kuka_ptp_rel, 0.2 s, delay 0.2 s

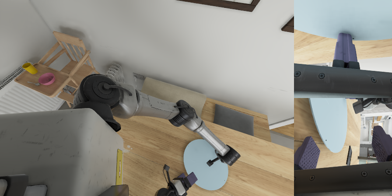R joints 22 29 -87 102 -59 -56 9, 384 -22 67, 89 38 -24, 22 9 97, 94. L joints 52 8 -78 50 -147 60 69, 639 85 26, 38 11 -92, -26 97 1, 0. Torso joints 681. Base. Camera 165 66 814, 4 49 -87, 100 -8 0

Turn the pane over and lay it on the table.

R: PTP_REL {A1 -0.19, A2 0.05, A3 -0.03, A4 -0.23, A5 -0.36, A6 0.07, A7 0.34}
L: PTP_REL {A1 -0.18, A2 -0.15, A3 -0.06, A4 -0.30, A5 -0.11, A6 -0.27, A7 0.06}
